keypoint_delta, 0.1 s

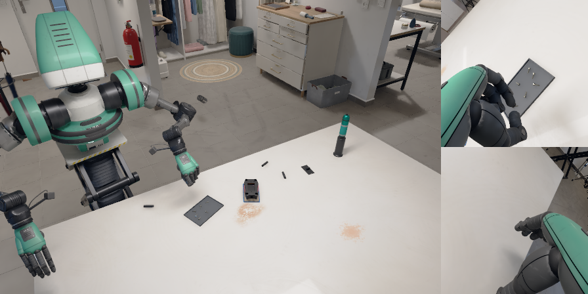R -613 876 633, 0 100 0, 61 0 -79, 96, tips 15 -12 123, 21 106 124, 4 106 125, -13 107 122, -28 104 102. L -172 881 986, 5 100 3, -54 0 84, 0, tips 18 -34 103, 20 -55 102, 7 -43 71, -9 -40 63, -21 -39 57. Base. Camera 1738, -2 58 82, 100 4 0

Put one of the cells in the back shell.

R500500500t500500500i500500500m500500500r500500500l500500500 L449511492497499507497499486t500506503i497490506m500500502r500500502l500500502
